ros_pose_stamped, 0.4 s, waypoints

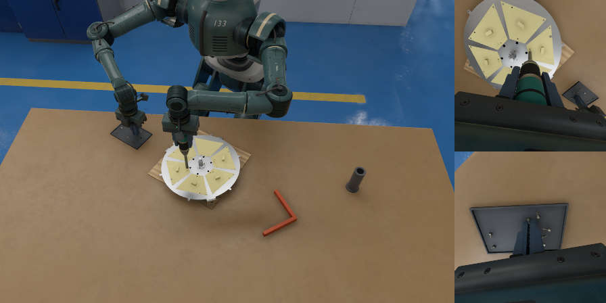R 460 -133 15, 0 0 -100, -19 98 0, 2. L 497 166 191, 1 0 -100, 42 -91 0, 36. Base. Camera 1065 728 1173, -50 -34 -80, -56 83 0
right_pose: {position: {x: 0.4595, y: -0.1328, z: 0.0152}, orientation: {x: -0.093, y: 0.996, z: 0.001, w: 0.003}}
right_gripper: {position: 0.0018}
left_pose: {position: {x: 0.4967, y: 0.1657, z: 0.1912}, orientation: {x: 0.976, y: 0.217, z: 0.004, w: 0.001}}
left_gripper: {position: 0.0361}
base: {forward: 0.0000, left: 0.0000, turn_left: 0.000}

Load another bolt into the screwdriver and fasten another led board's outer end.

right_pose: {position: {x: 0.4575, y: -0.1260, z: 0.0388}, orientation: {x: -0.047, y: 0.998, z: 0.039, w: -0.001}}
right_gripper: {position: 0.0000}
left_pose: {position: {x: 0.4963, y: 0.1662, z: 0.1849}, orientation: {x: 0.976, y: 0.216, z: 0.001, w: 0.000}}
left_gripper: {position: 0.0224}
base: {forward: 0.0000, left: 0.0001, turn_left: 0.000}
